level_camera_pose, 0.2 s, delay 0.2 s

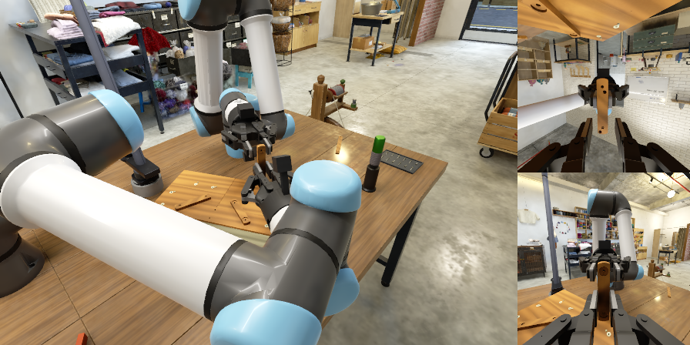R 3 336 489, -27 0 96, 96 0 27, 15. L -11 309 546, 26 0 -96, 96 0 26, 32. Camera 619, -1 57 82, 100 3 0
R501584372473500596596500527015 L497577387526500404596500526032

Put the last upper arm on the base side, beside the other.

R501585373472512595596499528000 L503577397535507407593505535032
